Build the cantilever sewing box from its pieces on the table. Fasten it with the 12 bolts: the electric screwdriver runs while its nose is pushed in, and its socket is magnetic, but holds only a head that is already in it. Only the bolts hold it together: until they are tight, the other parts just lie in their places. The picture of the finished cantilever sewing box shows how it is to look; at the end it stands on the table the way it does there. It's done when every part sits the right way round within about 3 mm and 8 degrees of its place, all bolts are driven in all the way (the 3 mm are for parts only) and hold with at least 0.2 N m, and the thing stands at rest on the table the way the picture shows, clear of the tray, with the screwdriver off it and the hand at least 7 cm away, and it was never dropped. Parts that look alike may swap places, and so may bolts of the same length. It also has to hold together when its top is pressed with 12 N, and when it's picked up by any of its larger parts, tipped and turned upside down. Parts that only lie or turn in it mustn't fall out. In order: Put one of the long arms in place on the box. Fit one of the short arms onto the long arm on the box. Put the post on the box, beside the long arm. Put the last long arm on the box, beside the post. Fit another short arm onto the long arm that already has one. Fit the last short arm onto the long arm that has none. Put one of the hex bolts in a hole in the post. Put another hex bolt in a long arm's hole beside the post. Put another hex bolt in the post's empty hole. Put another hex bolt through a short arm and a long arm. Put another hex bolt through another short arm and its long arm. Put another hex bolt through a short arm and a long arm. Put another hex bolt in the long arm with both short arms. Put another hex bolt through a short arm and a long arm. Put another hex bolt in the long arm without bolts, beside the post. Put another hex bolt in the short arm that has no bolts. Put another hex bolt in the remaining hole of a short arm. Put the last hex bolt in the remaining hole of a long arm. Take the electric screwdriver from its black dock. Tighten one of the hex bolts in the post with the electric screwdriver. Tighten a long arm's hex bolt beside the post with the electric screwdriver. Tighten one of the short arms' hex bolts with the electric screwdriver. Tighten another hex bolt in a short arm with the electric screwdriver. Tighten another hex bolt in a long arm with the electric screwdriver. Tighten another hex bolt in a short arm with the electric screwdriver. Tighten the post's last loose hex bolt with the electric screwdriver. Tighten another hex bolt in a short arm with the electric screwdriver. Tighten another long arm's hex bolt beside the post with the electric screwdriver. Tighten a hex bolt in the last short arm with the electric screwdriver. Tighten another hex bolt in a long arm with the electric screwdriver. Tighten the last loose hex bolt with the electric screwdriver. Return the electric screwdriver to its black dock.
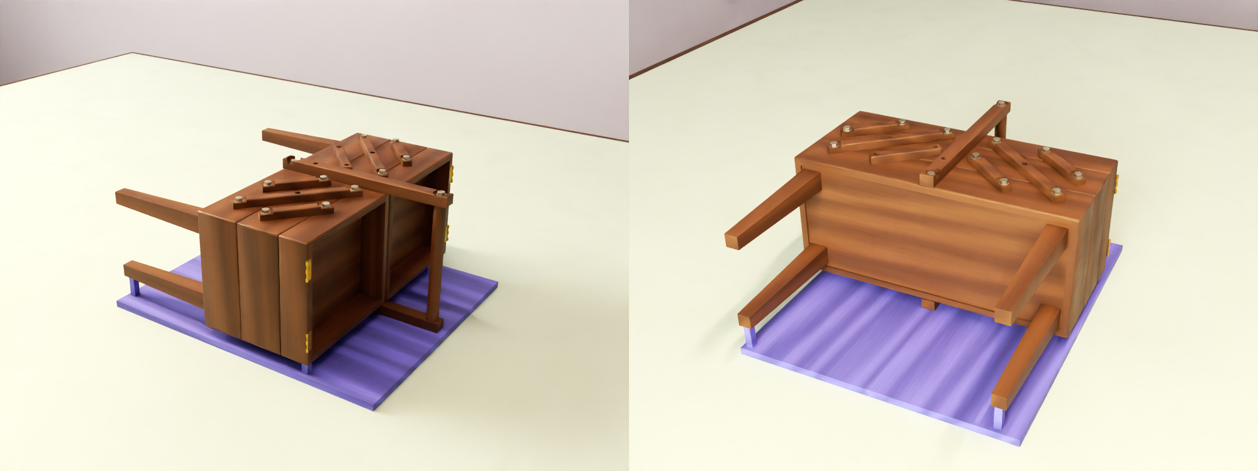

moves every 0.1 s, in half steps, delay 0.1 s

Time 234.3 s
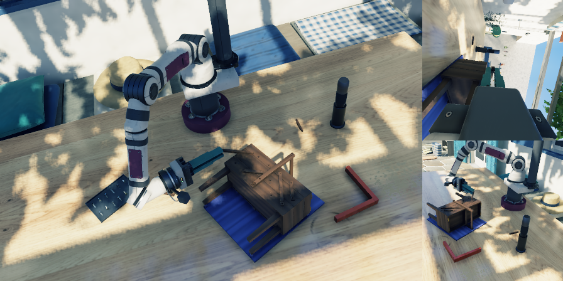C548 R482707418585502552501400502007

R502514496
hold
hold
hold
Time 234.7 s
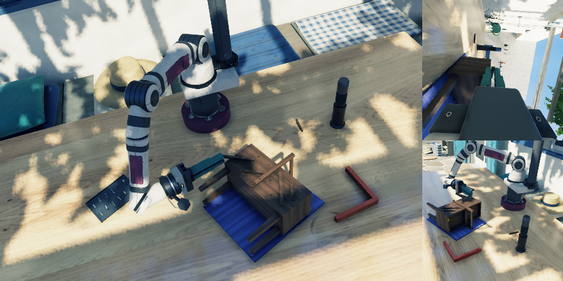C548 R483710416586501551502400500007

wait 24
R500502500
R500504500500500500515
R500502500500500500509
hold
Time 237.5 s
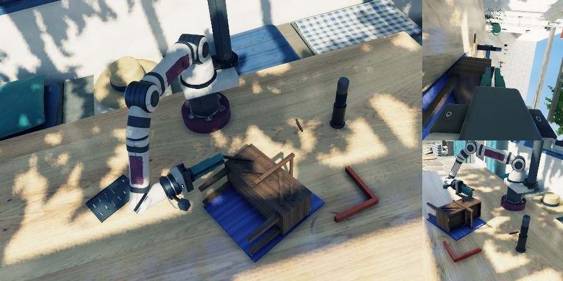C548 R483710416586501551501400500016

hold
R500500500500506500500
R502500502500516500500
R502500502500532500500
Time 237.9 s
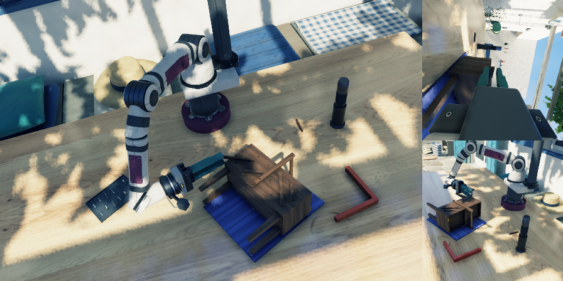C548 R483710416588501548501400500016

R504498502500546500500
R506500503500556500500
R506500501500562500500
R506500501500564500500
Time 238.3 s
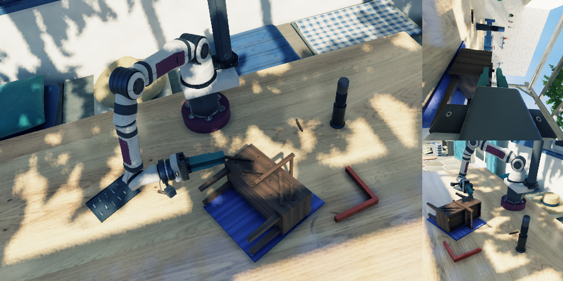C548 R484710417599501514501400499016

R506500503500562500500
R507500505500558500500
R507500505500554500500
R504500504500542500500
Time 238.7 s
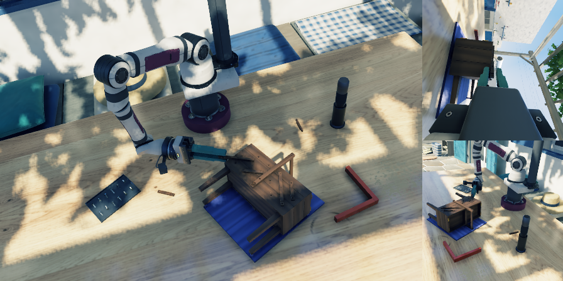C548 R485710418595500468500400499016

R504500502500528500500
R502500500500516500500
hold
hold
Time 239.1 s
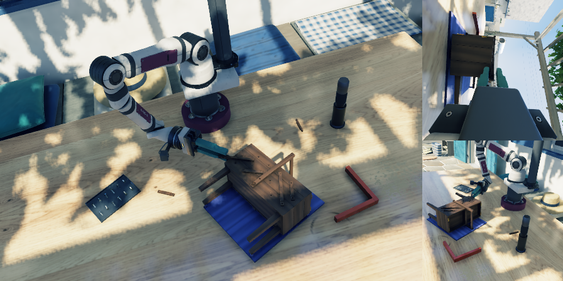C548 R486710418587500450500400499016

R500500500500500500500
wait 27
R500500500500500500484
hold
hold
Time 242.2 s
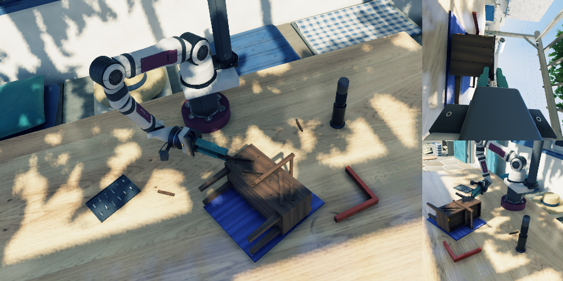C548 R486710418587500450500400499016

hold
hold
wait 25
R502488500502500500500
R502470500506498497500
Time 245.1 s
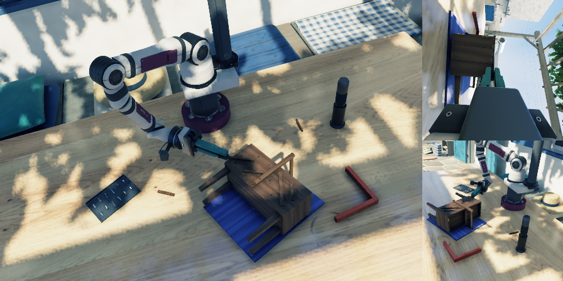C548 R486710418587500450500400499007

R508470497525494492500
R513480491551490481500
R517488486568490478500
R517494486576492479500
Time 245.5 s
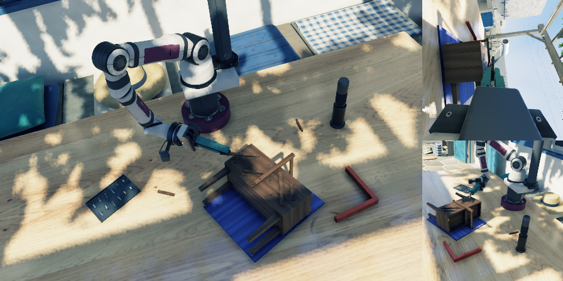C548 R489704417590507457491406466007

R517498486579494481500
R515498487579494483500
R515498487579496485500
R517498486581498487500
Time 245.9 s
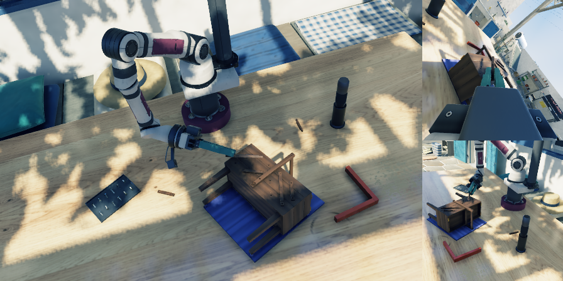C548 R492704415593516467484437424007

R517500486577500489500
R515502487574500491500
R509508489558502495500
R505514493540502496500
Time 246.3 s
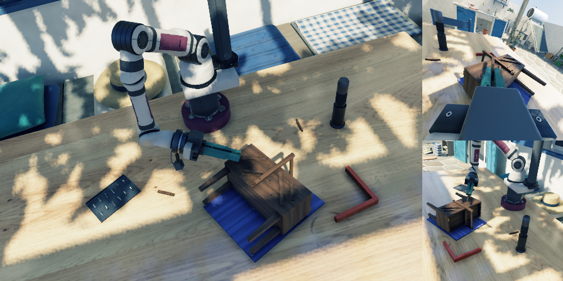C548 R495704412595524480482488402007

R504516498522502498500
R502516500
R500510500
hold
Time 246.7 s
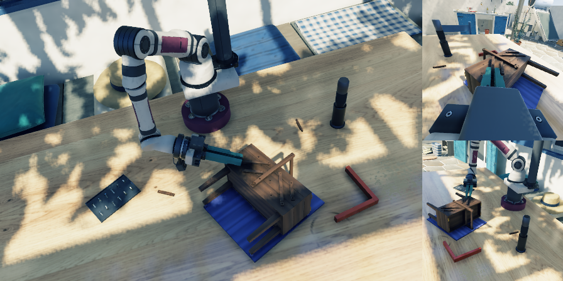C548 R496707411595525482481501402007

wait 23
R500502500
R500504500502500500500
R502504500502502502500
R502506500
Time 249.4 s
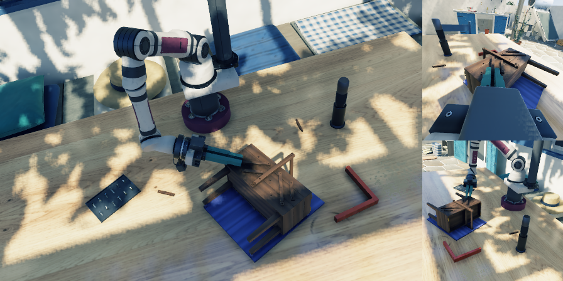C548 R496707411595525482481502402007

R500506500500500500500
R500504500
hold
hold
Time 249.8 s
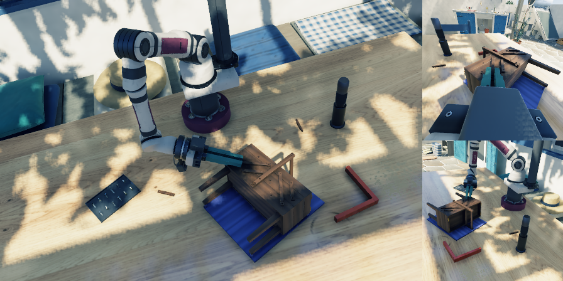C548 R496708411595526482481502402007

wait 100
R500502500500500502514
R500502500500500502509
hold
hold
hold
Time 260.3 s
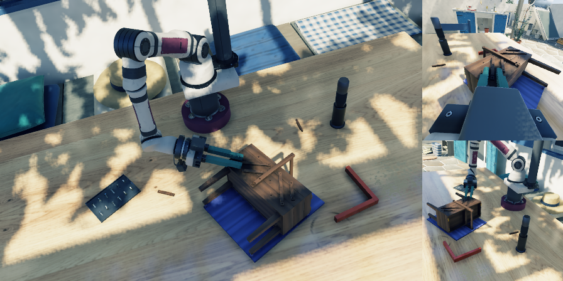C548 R496708412595526482481502402016

hold
R500490500
R500472502
R490466501488488503506
R474476500470468507500
